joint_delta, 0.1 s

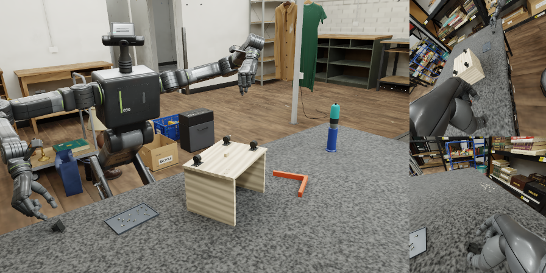R joints 98 86 -101 92 -98 31 -115, 553 -496 69, 34 50 -80, 77 -64 -7, 26, tips 15 19 124, 15 75 125, 7 44 74, -10 40 66, -21 39 60. L joints 124 70 -87 86 121 -88 -38, 479 367 286, 0 0 -100, -50 87 0, 22, tips 15 -21 124, 15 -72 126, 7 -44 74, -10 -40 66, -22 -39 59. Torso joints 180. Base. Camera 1514 -562 600, -77 53 -35, 58 82 -4

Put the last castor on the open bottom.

R479502488503418461550500t500500500m500500499r500500500l500500500 Lt500500500i500500500m500500500r500500500l500500500 B500500500
